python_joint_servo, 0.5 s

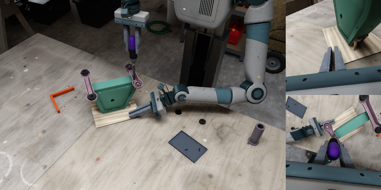R joints 101 36 -88 120 -81 90 -105, 504 -119 341, 5 5 -100, 17 -99 -4, 33. L joints 23 22 -57 101 -160 33 12, 583 -81 22, 56 -69 -46, -78 -63 -1, 8. Torso joints 752. Base. Camera 1266 411 976, -61 -38 -70, -53 84 0
right.servo_j([1.756, 0.626, -1.534, 2.099, -1.412, 1.568, -1.826])
right.gripper.move(0.033)
left.servo_j([0.396, 0.380, -1.001, 1.768, -2.797, 0.575, 0.206])
left.gripper.move(0.008)
torso.move(0.752)
base.move(0.000, 0.000, 0.000)

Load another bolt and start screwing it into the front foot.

right.servo_j([1.742, 0.658, -1.532, 2.077, -1.394, 1.553, -1.878])
right.gripper.move(0.023)
left.servo_j([0.405, 0.369, -1.026, 1.718, -2.783, 0.617, 0.202])
left.gripper.move(0.009)
torso.move(0.753)
